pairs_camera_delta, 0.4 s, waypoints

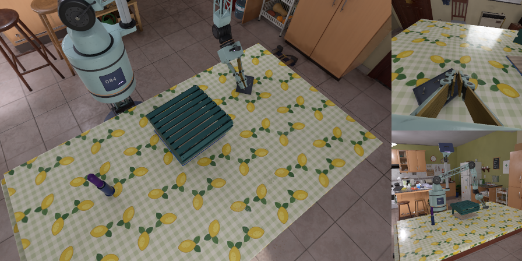R 286 -278 1321, 41 89 20, -86 45 -25, 6. Base. Camera 1050, 0 -50 -87

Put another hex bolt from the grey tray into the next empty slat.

position x=-5 y=-27 z=-59 rotation rx=+7.7 ry=+18.4 rz=+12.2 | base forward=+0 left=+0 turn_left=+0.0
